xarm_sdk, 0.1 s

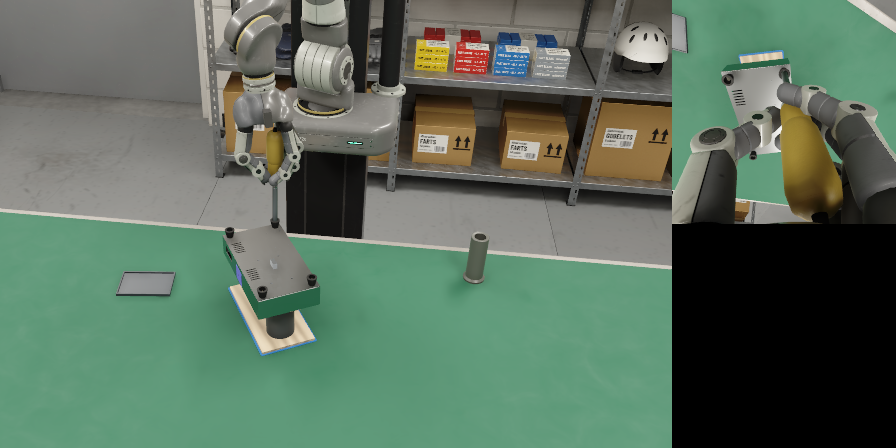R 478 -51 281, 5 10 -99, -37 93 8, 19, tips 0 -12 175, 30 2 174, 0 29 179, -30 1 173. Base. Camera 1739 199 1031, -82 -8 -56, -11 99 3
arm.set_servo_cartesian([477.7, -51.3, 280.7, 175.6, 5.0, -158.6])
arm.set_gripper_position(104)
arm.move_thumb(0.0, -12.4, 175.5)
arm.move_index(30.3, 1.6, 173.6)
arm.move_middle(0.0, 29.5, 179.4)
arm.move_ring(-30.3, 0.7, 172.9)
base.move(0.0, 0.0, 0.0)

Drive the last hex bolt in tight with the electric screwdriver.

arm.set_servo_cartesian([477.0, -51.9, 276.6, 175.5, 5.0, -158.7])
arm.set_gripper_position(23)
arm.move_thumb(0.0, 5.5, 167.2)
arm.move_index(30.3, 5.7, 175.7)
arm.move_middle(0.0, -5.2, 165.6)
arm.move_ring(-30.3, 1.4, 173.0)
